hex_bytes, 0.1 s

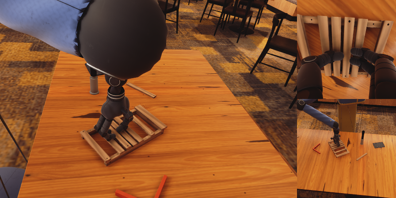R -66 673 683, 0 100 0, -75 0 -66, 15, tips 0 -18 158, 15 20 160, -15 20 160. Base. Camera 708, 6 58 81, 100 -10 0

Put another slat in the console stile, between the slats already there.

800800800800800800E108007F380080080D80080080D800800800800
